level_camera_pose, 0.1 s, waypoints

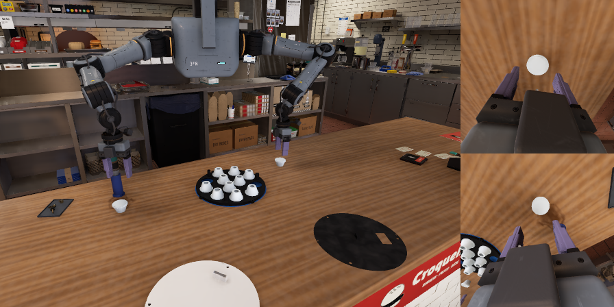R -402 451 900, 3 100 -5, -100 4 9, 63. L 254 514 1285, 0 100 -1, -25 1 97, 72. Base. Camera 597, 0 38 92, 100 0 0
R399613475503600495400504509063 L564629571500600499475501597072 B500500500

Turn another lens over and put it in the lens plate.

L563634571
